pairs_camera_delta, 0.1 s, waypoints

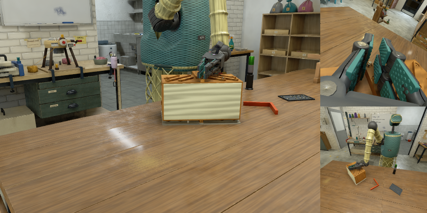R 165 -135 1066, -45 44 -77, -89 -19 42, 13. Base. Camera 387, -1 -96 -29

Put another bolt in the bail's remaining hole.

position x=+6 y=-20 z=-2 rotation rx=-0.1 ry=+0.1 rz=-0.5 grip=-1 | base forward=+0 left=+0 turn_left=+0.0
